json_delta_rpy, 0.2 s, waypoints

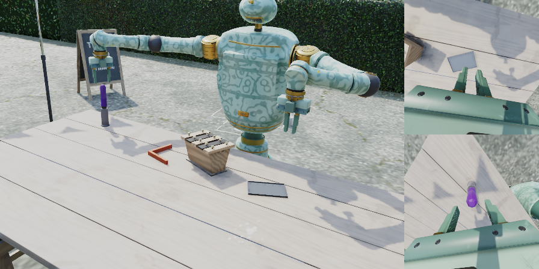R 369 -718 250, 0 0 -100, -87 49 0, 60. L 418 310 238, 0 0 -100, 1 100 0, 20. Base. Camera 1628 649 692, -80 -47 -38, -52 85 4

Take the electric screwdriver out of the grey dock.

{"right": {"position": {"x": -0.7, "y": -0.2, "z": -20.3}, "rotation": {"roll": -0.3, "pitch": -0.1, "yaw": 0.7}}, "left": {"rotation": {"roll": 0.1, "pitch": -0.8, "yaw": 0.0}}}
